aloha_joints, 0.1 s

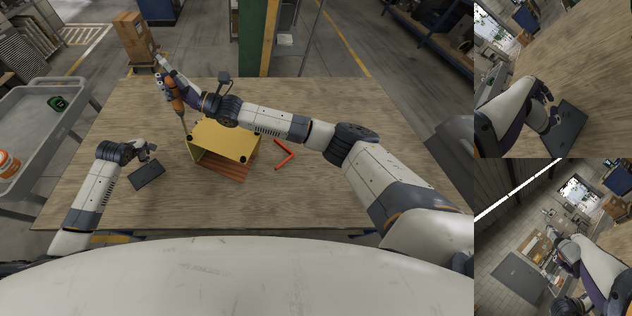R joints 63 12 -80 87 49 11 103, 510 231 440, -37 91 16, 92 35 16, 0, tips 67 94 79, 21 37 74, 5 32 68, -11 29 65, -28 41 73. L joints 1 35 -3 104 19 -65 26, 518 385 93, 3 1 -100, -97 -24 -3, 3, tips 18 -34 106, 18 -60 108, 6 -44 74, -10 -40 66, -21 -39 60. Torso joints 782. Base. Head 0 58. Camera 119 0 719, 53 0 -85, 0 -100 0
[0.012, 0.607, -0.049, 1.811, 0.337, -1.133, 0.455, 0.04, 0.018, -0.034, 0.106, 0.018, -0.060, 0.108, 0.006, -0.044, 0.074, -0.010, -0.040, 0.066, -0.021, -0.039, 0.060, 1.103, 0.218, -1.395, 1.523, 0.851, 0.191, 1.800, 0.00, 0.067, 0.094, 0.079, 0.021, 0.037, 0.074, 0.005, 0.032, 0.068, -0.011, 0.029, 0.065, -0.028, 0.041, 0.073, 0.782, 0.000, 0.000, 0.000, -0.001, 1.011]

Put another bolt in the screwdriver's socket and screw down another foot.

[-0.007, 0.537, -0.027, 1.769, 0.190, -1.135, 0.569, 0.04, 0.018, -0.034, 0.106, 0.018, -0.060, 0.108, 0.006, -0.044, 0.074, -0.010, -0.041, 0.066, -0.021, -0.039, 0.059, 1.110, 0.221, -1.391, 1.531, 0.853, 0.180, 1.801, 0.00, 0.064, 0.096, 0.080, 0.022, 0.037, 0.069, 0.005, 0.036, 0.061, -0.012, 0.033, 0.060, -0.028, 0.042, 0.071, 0.782, 0.000, 0.000, 0.000, -0.002, 1.011]
